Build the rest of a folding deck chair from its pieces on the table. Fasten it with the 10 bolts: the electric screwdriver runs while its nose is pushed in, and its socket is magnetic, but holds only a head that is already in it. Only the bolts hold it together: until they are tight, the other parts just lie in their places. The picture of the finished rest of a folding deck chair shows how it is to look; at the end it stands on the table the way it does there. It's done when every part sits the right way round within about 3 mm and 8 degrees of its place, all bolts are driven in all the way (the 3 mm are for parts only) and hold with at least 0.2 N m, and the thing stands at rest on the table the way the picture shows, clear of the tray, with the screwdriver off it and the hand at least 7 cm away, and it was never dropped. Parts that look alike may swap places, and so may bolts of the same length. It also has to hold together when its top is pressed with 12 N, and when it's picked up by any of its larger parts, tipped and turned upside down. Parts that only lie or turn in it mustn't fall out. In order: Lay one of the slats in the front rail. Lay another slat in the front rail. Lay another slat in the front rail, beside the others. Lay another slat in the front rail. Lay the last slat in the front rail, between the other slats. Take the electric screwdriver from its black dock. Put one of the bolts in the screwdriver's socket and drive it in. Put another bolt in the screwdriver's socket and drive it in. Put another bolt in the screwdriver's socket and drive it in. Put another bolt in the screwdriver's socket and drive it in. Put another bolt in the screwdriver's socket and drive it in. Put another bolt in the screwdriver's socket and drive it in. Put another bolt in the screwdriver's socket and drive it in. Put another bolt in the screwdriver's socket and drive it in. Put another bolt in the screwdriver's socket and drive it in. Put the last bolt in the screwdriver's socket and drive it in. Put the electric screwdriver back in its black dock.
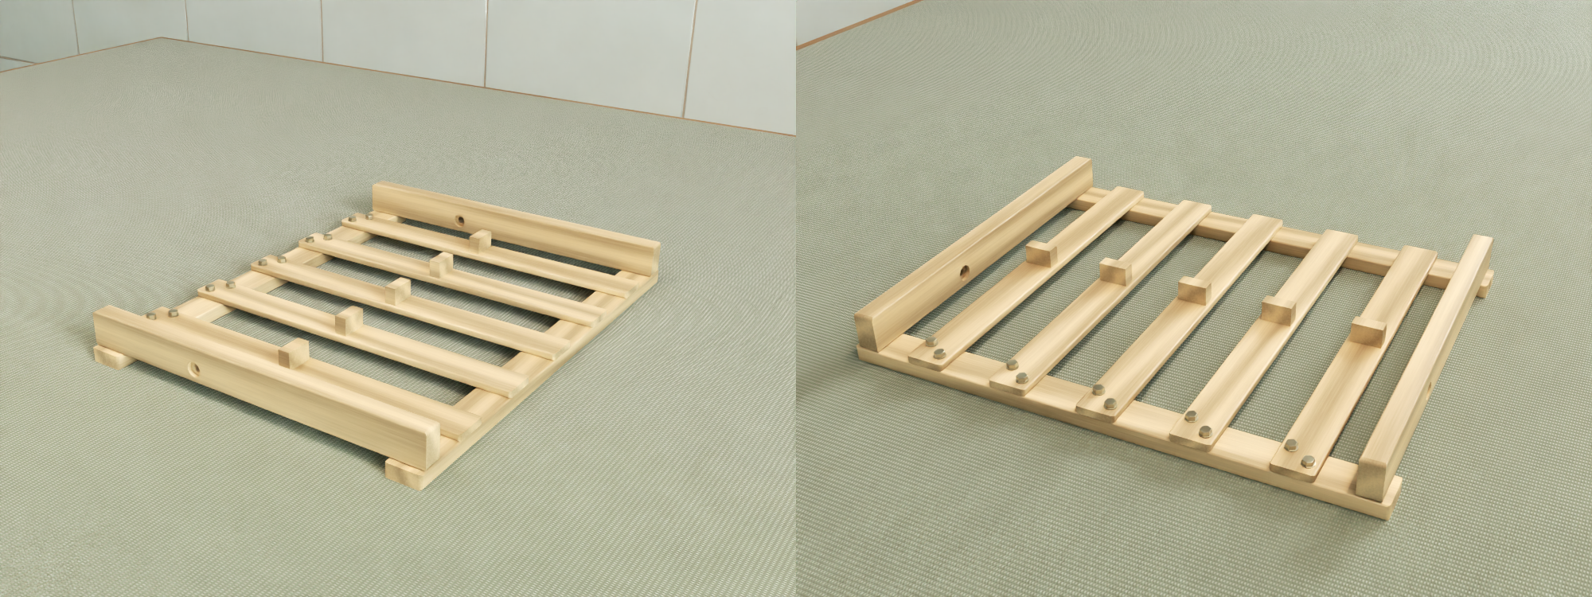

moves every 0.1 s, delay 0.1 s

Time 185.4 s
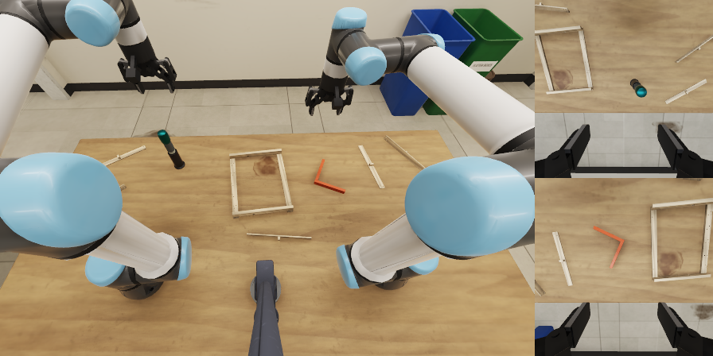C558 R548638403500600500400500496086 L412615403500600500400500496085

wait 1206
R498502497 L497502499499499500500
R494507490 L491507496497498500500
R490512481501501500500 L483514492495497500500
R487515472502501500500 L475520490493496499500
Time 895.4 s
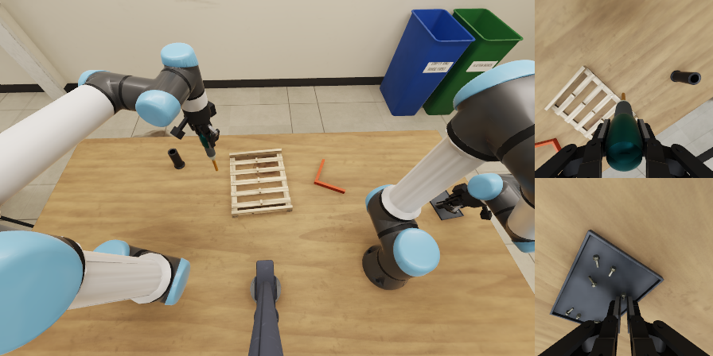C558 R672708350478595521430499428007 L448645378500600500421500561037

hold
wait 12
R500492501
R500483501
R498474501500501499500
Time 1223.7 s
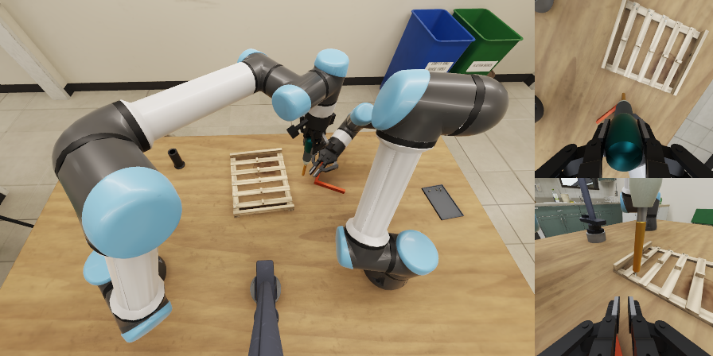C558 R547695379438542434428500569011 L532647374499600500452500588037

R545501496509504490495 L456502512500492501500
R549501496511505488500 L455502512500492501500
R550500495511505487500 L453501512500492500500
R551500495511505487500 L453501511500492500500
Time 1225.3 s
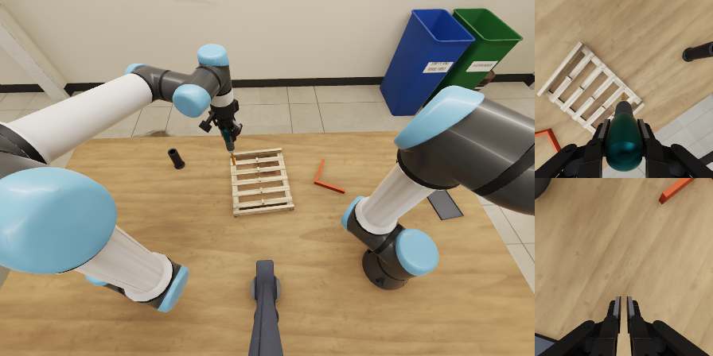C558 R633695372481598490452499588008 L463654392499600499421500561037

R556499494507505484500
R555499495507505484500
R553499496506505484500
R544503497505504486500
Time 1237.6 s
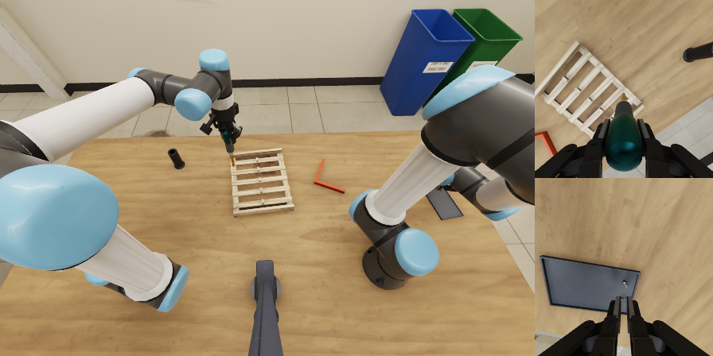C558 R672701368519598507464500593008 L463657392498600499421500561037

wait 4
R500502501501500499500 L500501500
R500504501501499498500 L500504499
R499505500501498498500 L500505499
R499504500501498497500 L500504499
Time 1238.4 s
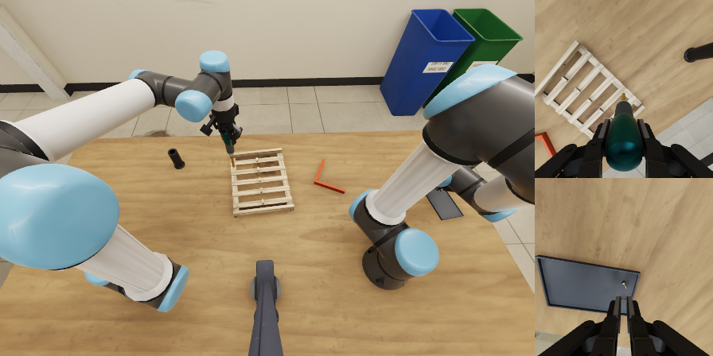C558 R672702368521598508463500593008 L463658392498600499421500561037

R499505500501498497500 L500504499
R500505501501497497500 L500504499
R500506501502497496500 L500503499
R499506501502497496500 L500503499
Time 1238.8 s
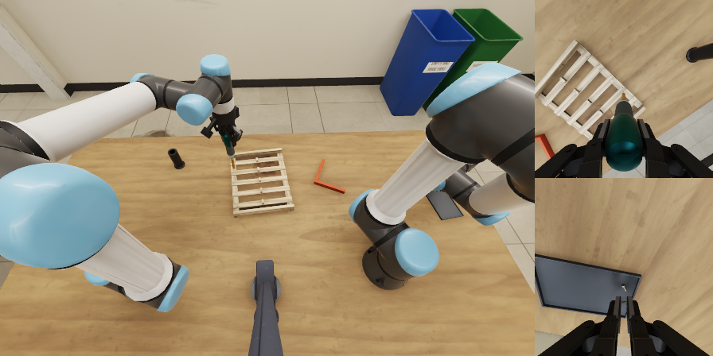C558 R672704369525596510460500591008 L463660391498600499421500561037

R499506500 L500503499
R500505500501499499500 L499503500
R500504500 L499502500
R499503500 L500502500
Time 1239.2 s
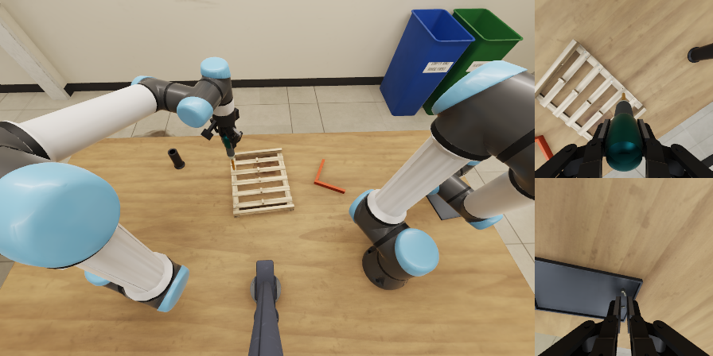C558 R672707369527595513457500590008 L463662391498600499421500561037

R499502501
R500502500 L500500500
R500502500
R500502500
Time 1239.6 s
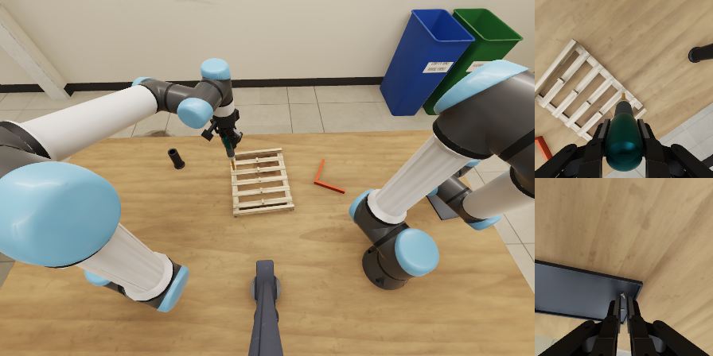C558 R672707369527595513457500590008 L463663391498600499421500561037

R500502500
R500503500
R500500500
hold
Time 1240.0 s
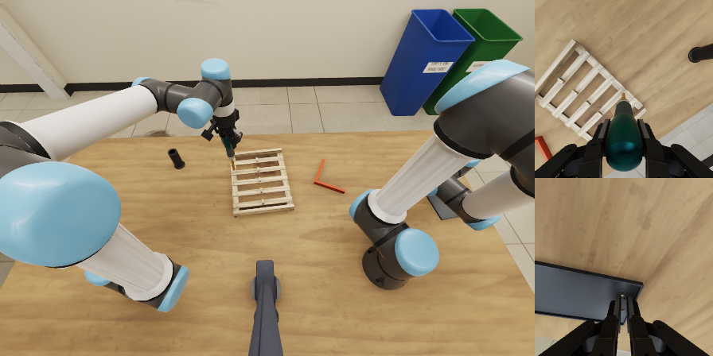C558 R672708369527595513457500590008 L463663391498600499421500561037

hold
hold
hold
hold
hold
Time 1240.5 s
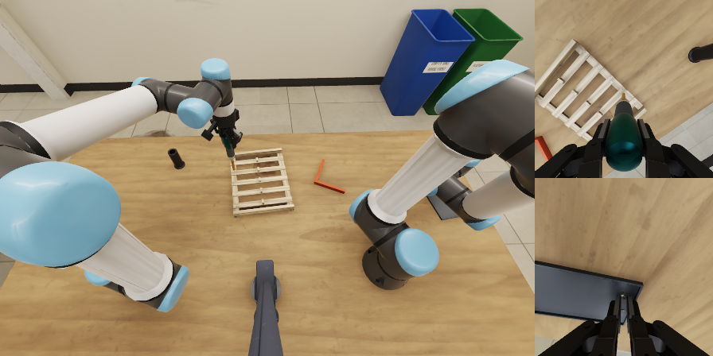C558 R672708369527595513457500590008 L463663391498600499421500561037

hold
hold
hold
hold
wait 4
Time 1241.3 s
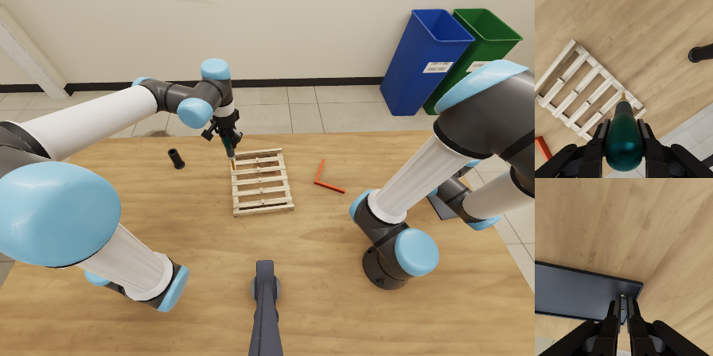C558 R672708369527595513457500590008 L463663391498600499421500561037

hold
hold
hold
hold
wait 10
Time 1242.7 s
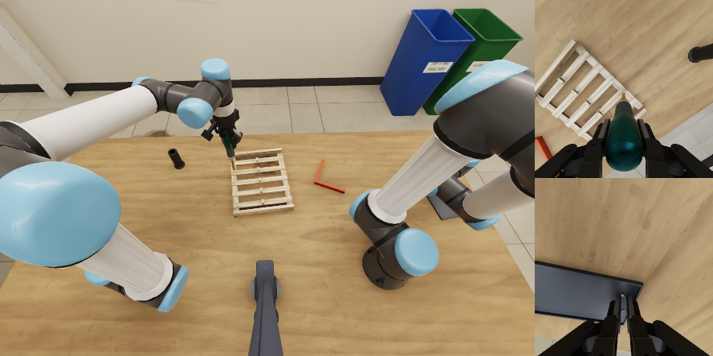C558 R672708369527595513457500590008 L463663391498600499421500561037

hold
hold
hold
hold
hold
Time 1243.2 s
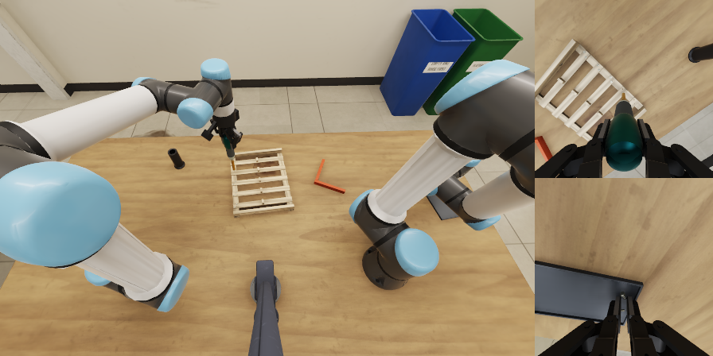C558 R672708369527595513457500590008 L463663391498600499421500561037

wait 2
L500500500
L500501499
L500501499
L500501500
L500501500
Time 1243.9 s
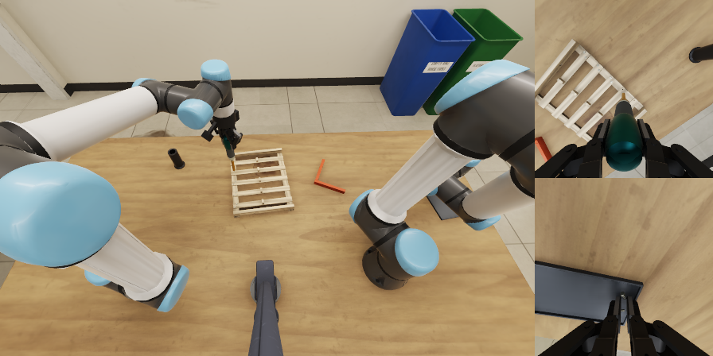C558 R672708369527595513457500590008 L463663391498600499421500561037

L500502500
hold
L500501500
L500501500
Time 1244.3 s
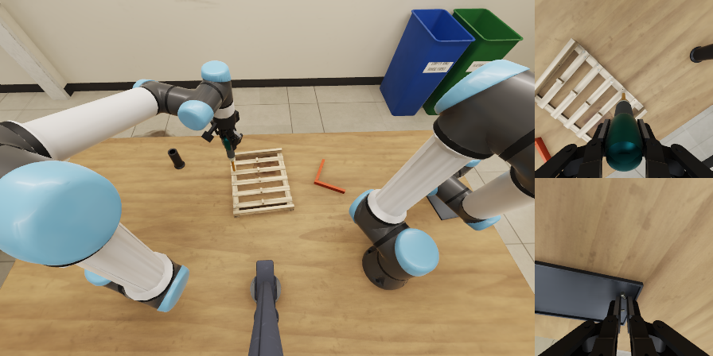C558 R672708369527595513457500590008 L463664391498600499421500561037

L500502500
hold
L500501500
L500501500
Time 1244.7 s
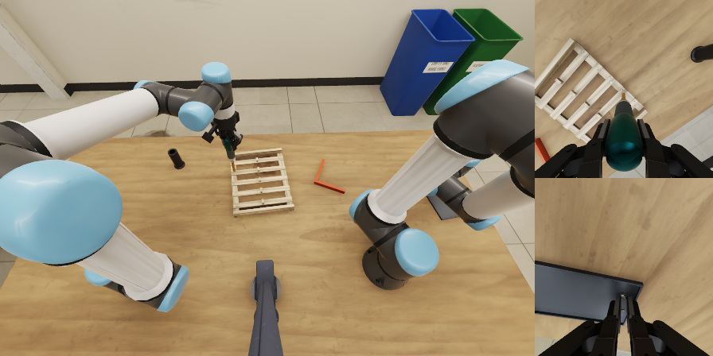C558 R672708369527595513457500590008 L463665391498600499421500561037

L500502500
hold
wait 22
L500503499
hold
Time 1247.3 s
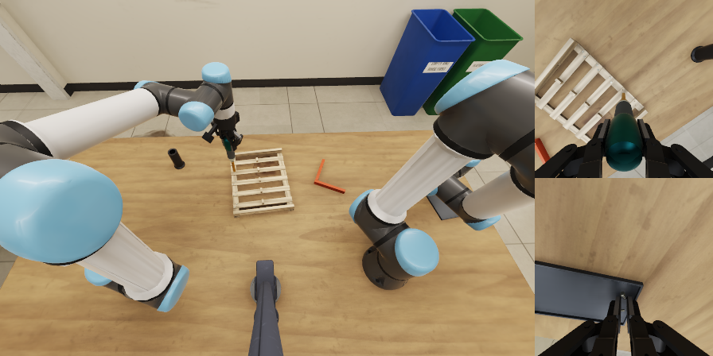C558 R672708369527595513457500590008 L463666391498600499421500561037

L500504500
hold
hold
hold
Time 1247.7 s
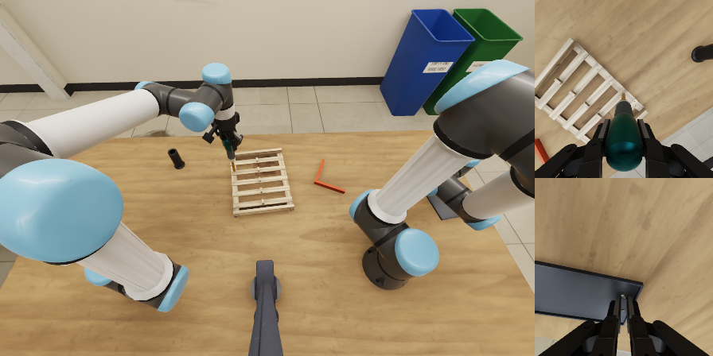C558 R672708369527595513457500590008 L463666391498600498421500561037

hold
hold
hold
L500504499
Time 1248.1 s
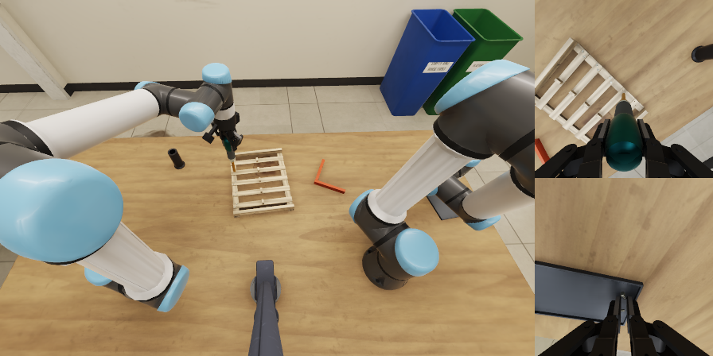C558 R672708369527595513457500590008 L463666391498600498421500561037

hold
R500500500500500500492
L500504500
hold
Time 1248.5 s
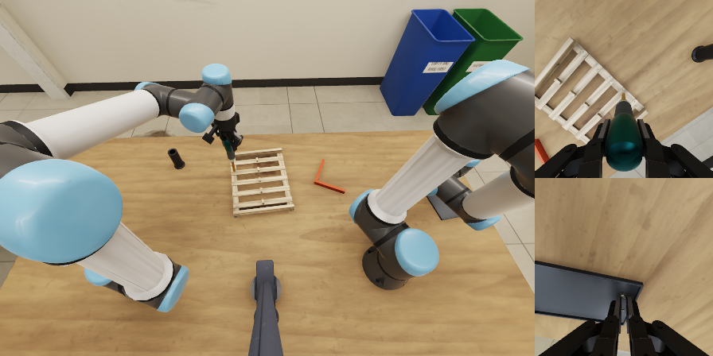C558 R672708369527595513457500590003 L463666391498600499421499561037

hold
L500504500
hold
hold
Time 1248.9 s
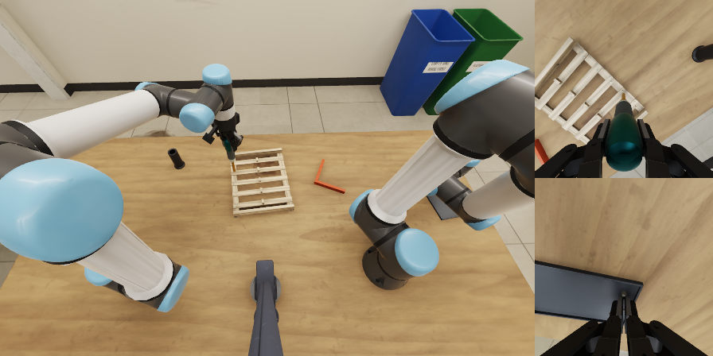C558 R672708369527595513457500590002 L463667391498600499421500561037

hold
L500504499
hold
L500504500
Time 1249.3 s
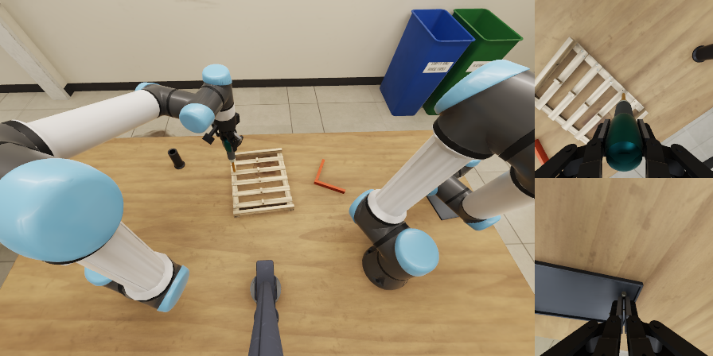C558 R672708369527595513457500590002 L463667391498600499421499561037

L500504500
hold
hold
hold
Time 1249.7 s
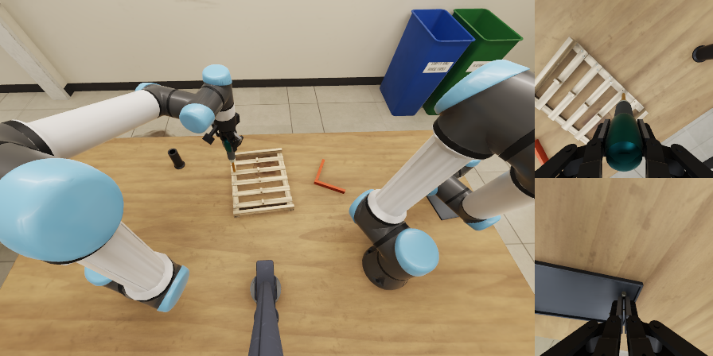C558 R672708369527595513457500590002 L463667391498600499421499561037

R500497500 L500504500
R500489500
R500479500
R499470501499499500500 L500504499
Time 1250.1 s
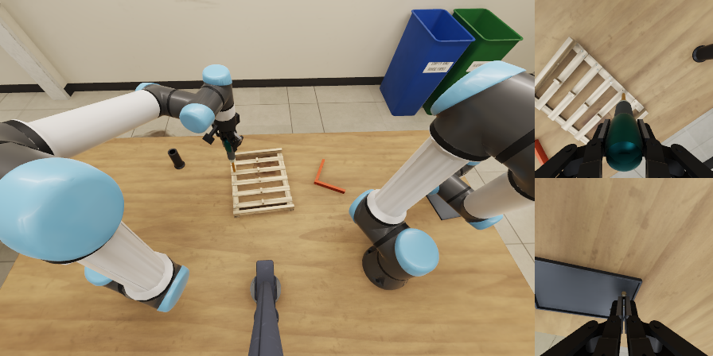C558 R672704369527595513457500590002 L463667391498600499421500561037

R490470502498499503500
R472481504496498508500
R456491505494496512500 L500504500
R449496503492496514500
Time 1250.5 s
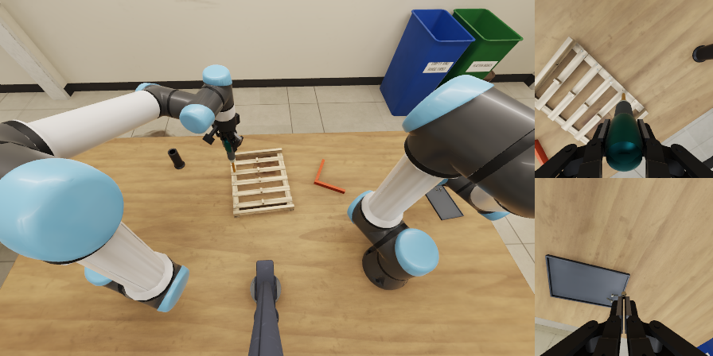C558 R664694370520597510455500589002 L463667391498600499421499561037

R447497501492496515500
R446497501492495516500
R446498502492495516500 L500504500
R447499503491496515500
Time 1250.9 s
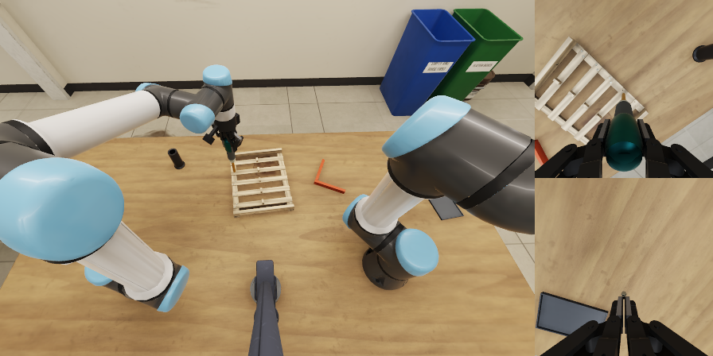C558 R641693370500600499449501586002 L463667391498600499421499561037

R448501503491496515500 L500504499
R448501504491496515500
R447501503491496514500
R446500502491496514500 L500504500
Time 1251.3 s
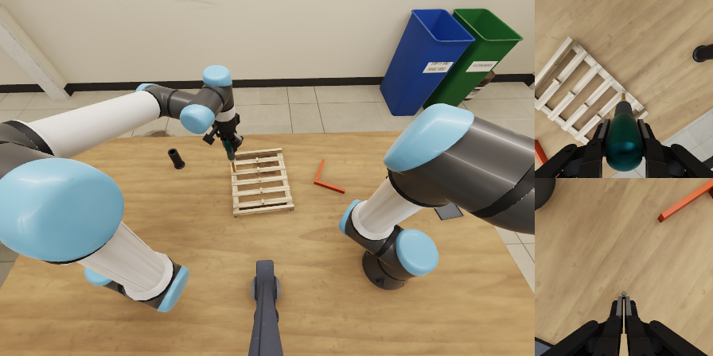C558 R618693372480597485443501582002 L463667391498600499421499561037

R448500502491496514500
R447501504491496515500
R446502504491496514500
R445502504490496514500
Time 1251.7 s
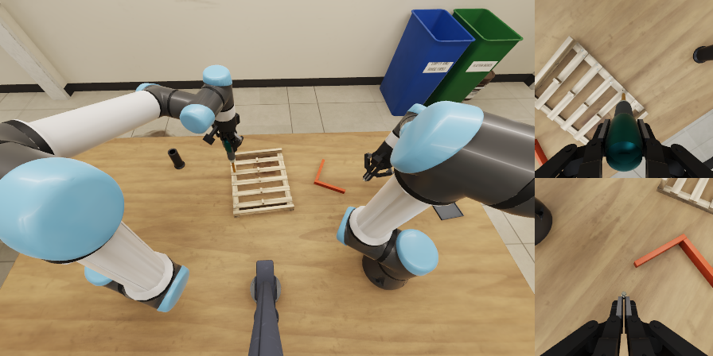C558 R595693373464589471438501578002 L463667391498600499420499560037

R448501503490496514500
R448501501490496514500
R448500501489496513500
R449499503489496513500
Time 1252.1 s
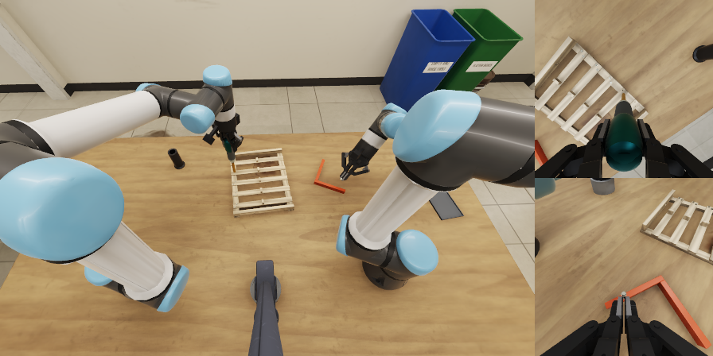C558 R572693373452575455432501574002 L463667391498600499421499561037

R450499505489497513500
R451500504489497512500
R456502502490497511500
R463504502492498510500
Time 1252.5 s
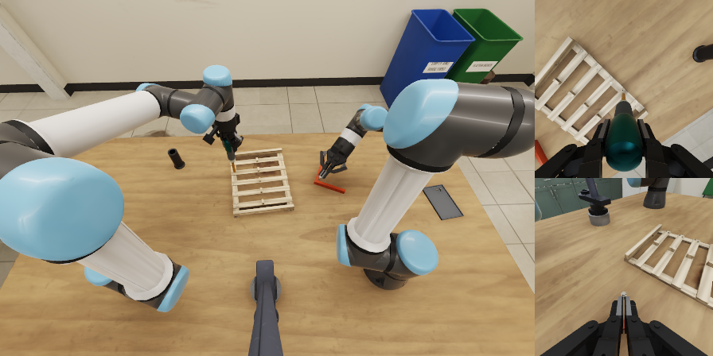C558 R551692374444558441428501569002 L463667391498600499421499561037

R472507503494499507500
R482511502496500504500
R491513501498500502500
R497508501
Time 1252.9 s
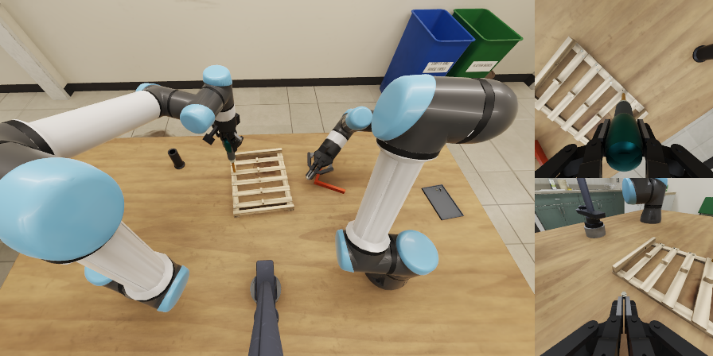C558 R541695375441549435426500567002 L463667391498600499421499561037

hold
hold
hold
hold
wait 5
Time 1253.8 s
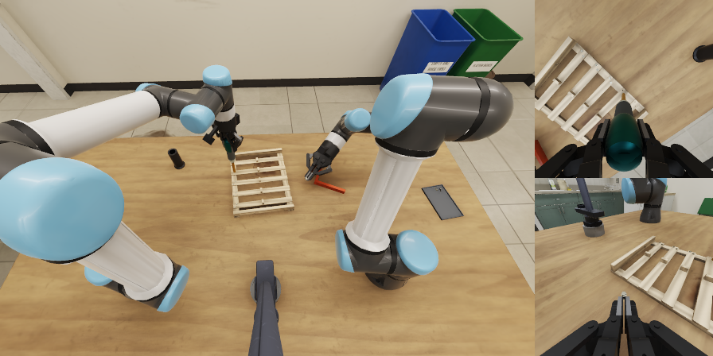C558 R540697375441548435426500567002 L463667391498600499421499561037

hold
hold
hold
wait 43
L500503498501500500500
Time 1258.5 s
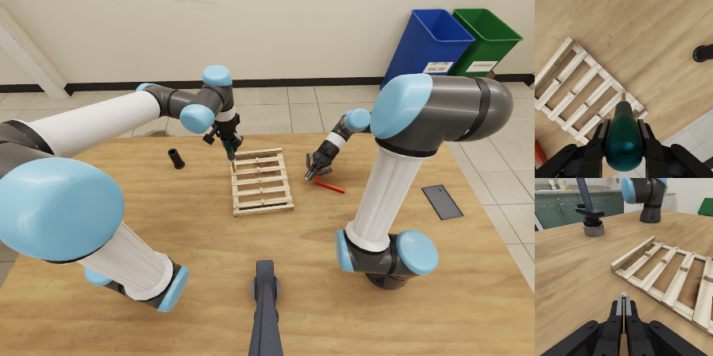C558 R540697375441548435426500567002 L463667391498600499421499561037

L501500496502500500500
L501498493504500500500
L501500489507500501500
L502501486509501501500
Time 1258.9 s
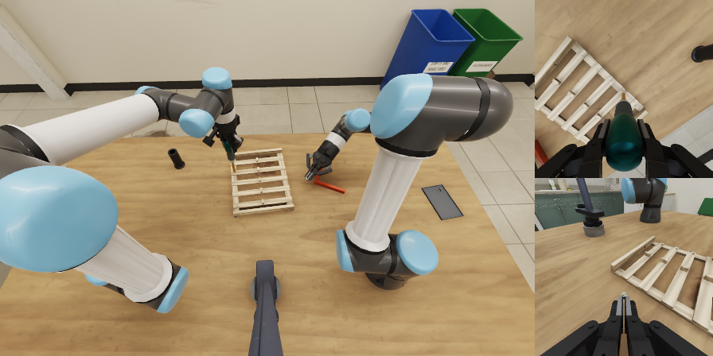C558 R540697375441548435426500568002 L463667389498600504421496561037

L502502484509501501500
L502502483510500501500
L502503484509500501500
L502504484509500501500
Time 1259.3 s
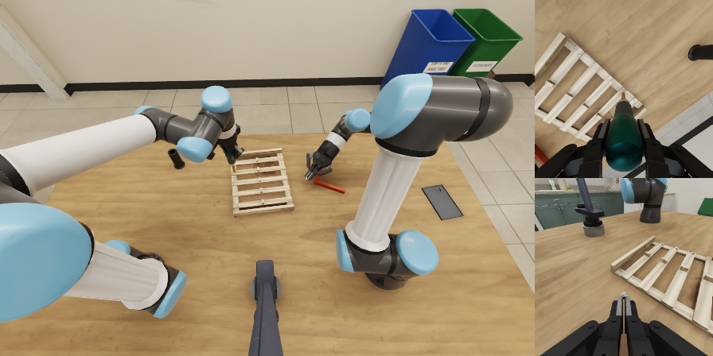C558 R540697375441548435426500568002 L464667382496598521421484560037

L501505484509500501500
L500504486507499501500
L501501491503499501500
L501496495501499501500
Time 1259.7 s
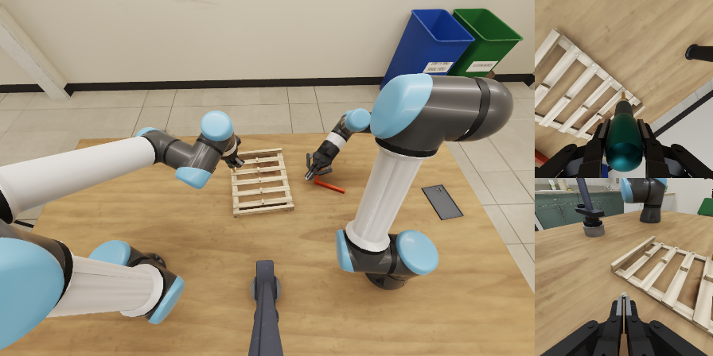C558 R540697375441548435426500568002 L464669376495594535421475556037

L500489498500500501500
L503481500
L509478500500499500500
L518479500499498500500
